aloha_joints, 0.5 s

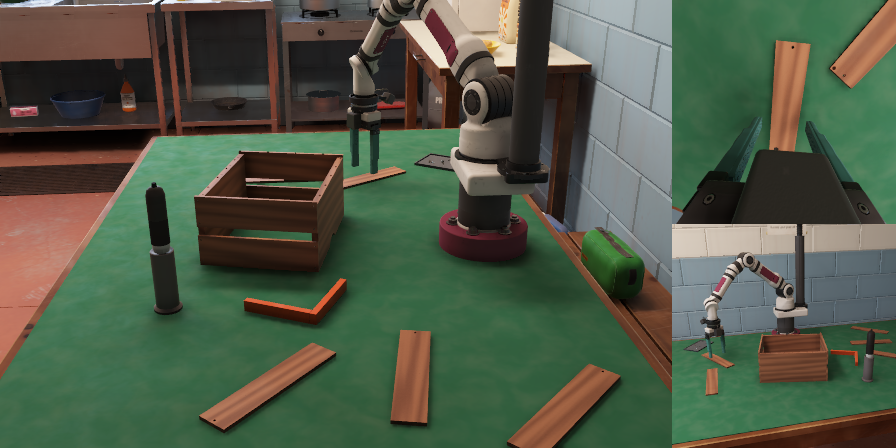R joints 63 47 92 -12 48 -109, 205 -396 800, 0 1 -100, 55 -83 -1, 64. Camera 329 1348 1376, -3 -92 -39, -100 4 -2
[1.099, 0.819, 1.601, -0.215, 0.841, -1.908, 0.80]

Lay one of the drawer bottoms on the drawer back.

[1.095, 0.876, 1.597, -0.208, 0.768, -1.873, 0.70]
